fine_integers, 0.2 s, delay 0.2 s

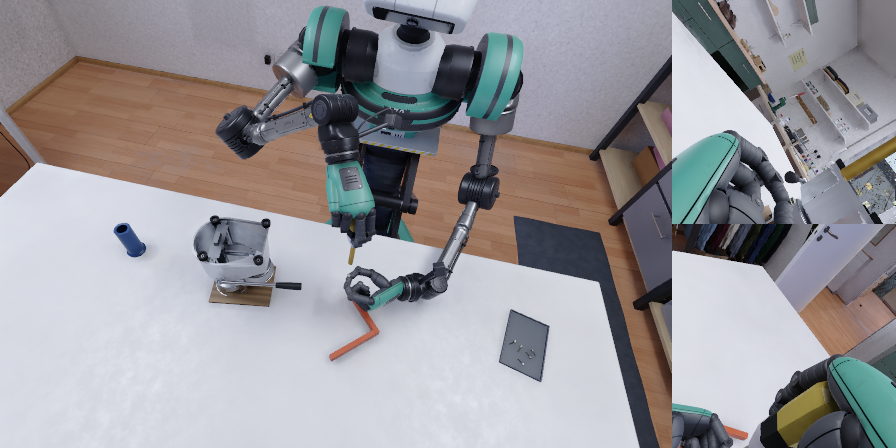R 522 -28 303, 10 5 -99, 87 49 11, 26, tips 15 24 124, 24 65 125, 6 65 126, -10 43 56, -22 42 51. L 520 -36 126, -25 -95 19, -97 25 -3, 0, tips 18 -41 106, 19 -53 107, 7 -45 63, -11 -43 56, -22 -42 51. Base. Camera 925 -6 851, -60 -9 -80, -22 97 5
52186,-2828,30276,15512,26553,1432,2614,1466,2358,12419,2401,6487,12531,579,6456,12565,-973,4343,5555,-2159,4179,5055,52007,-3564,12572,8836,-11822,11118,0,1770,-4081,10573,1898,-5323,10737,657,-4505,6253,-1051,-4301,5603,-2188,-4208,5086,0,0,0

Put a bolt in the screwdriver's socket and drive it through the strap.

52051,-2869,27534,13371,27597,1826,1149,1755,5163,11518,2129,4956,11965,568,5254,12014,-983,4366,5546,-2131,4179,5049,51978,-3577,12598,8833,-11825,11121,0,1787,-4561,10351,2015,-4834,10486,654,-4517,6325,-1070,-4315,5572,-2146,-4210,5086,10,-5,2
